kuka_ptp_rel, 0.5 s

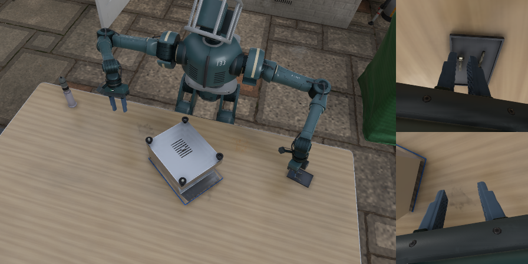R joints 119 93 -104 125 -84 81 38, 376 -358 206, 33 18 -93, -5 -98 -21, 46. L joints 64 85 -78 98 -104 74 78, 397 523 37, 8 15 -98, -88 47 0, 17. Torso joints 315. Base. Camera 1210 154 1332, -58 -9 -81, -23 97 6

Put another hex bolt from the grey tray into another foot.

L: PTP_REL {A1 -0.77, A2 -0.19, A3 -0.44, A4 -0.46, A5 -0.26, A6 -1.22, A7 0.02}
